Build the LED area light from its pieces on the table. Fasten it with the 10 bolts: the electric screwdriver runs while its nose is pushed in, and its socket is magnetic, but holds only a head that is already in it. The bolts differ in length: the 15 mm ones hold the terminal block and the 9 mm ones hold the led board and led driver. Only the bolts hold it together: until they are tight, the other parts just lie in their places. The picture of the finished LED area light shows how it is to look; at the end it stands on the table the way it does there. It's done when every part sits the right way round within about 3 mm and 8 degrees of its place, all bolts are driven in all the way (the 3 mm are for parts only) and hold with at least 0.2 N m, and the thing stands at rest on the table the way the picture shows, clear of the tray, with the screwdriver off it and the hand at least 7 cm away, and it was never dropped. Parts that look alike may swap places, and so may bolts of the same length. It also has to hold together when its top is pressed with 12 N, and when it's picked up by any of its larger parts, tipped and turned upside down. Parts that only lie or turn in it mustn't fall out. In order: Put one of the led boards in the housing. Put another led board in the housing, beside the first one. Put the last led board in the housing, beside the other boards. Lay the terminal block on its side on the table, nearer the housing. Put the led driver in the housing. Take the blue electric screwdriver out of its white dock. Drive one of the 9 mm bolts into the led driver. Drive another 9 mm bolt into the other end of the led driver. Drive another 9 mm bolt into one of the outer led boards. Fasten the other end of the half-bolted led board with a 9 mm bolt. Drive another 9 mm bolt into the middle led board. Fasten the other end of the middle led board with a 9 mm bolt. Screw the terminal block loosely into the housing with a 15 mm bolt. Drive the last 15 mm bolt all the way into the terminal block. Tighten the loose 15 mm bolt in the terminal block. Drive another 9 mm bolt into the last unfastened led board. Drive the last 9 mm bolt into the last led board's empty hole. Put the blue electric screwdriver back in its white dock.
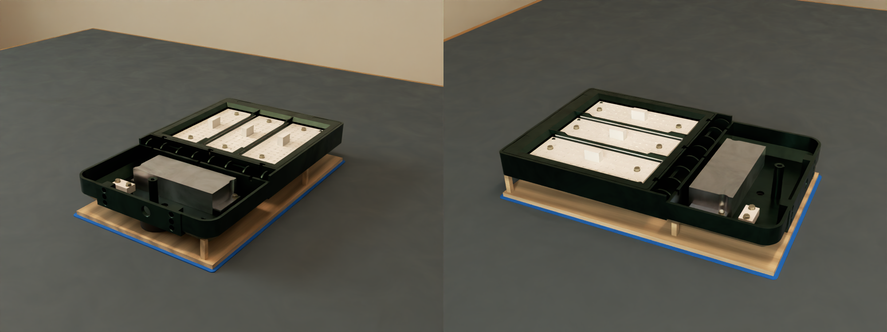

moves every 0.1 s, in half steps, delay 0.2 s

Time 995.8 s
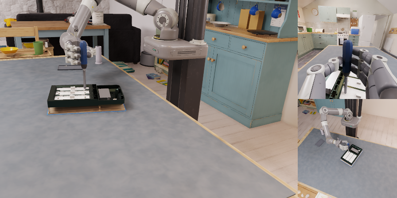C522 R430573547544500410410501456021t500476676i530520678m500520678r470520677e438502670

hold
R501508502
hold
R500508500
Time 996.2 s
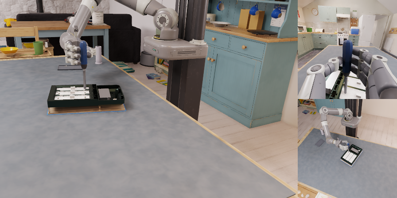C522 R430574547544500410410501456021t500476676i530520678m500520678r470520677e438502670

R500510500
hold
hold
hold
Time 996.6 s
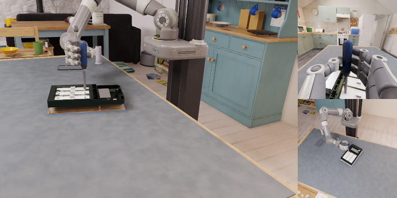C522 R430574547544500410410501456021t500476676i530520678m500520678r470520677e438502670

hold
hold
hold
R500510500
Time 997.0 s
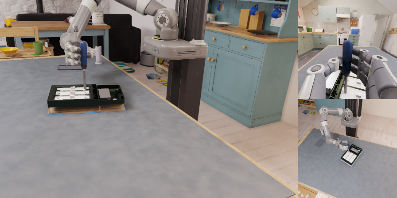C522 R430574547544500410410501456021t500476676i530520678m500520678r470520677e438502670

hold
hold
Rt500517494i500487495m500484494r500488496
hold
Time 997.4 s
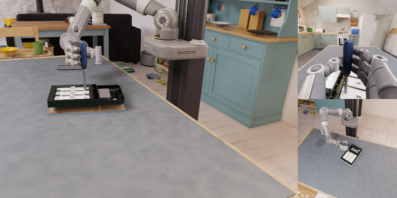C522 R430574547545500411411501455021t500476675i530520678m500521678r470521678e438502669

Rt500519493m500486495r500490497
Ri500489496
Re497530532
hold
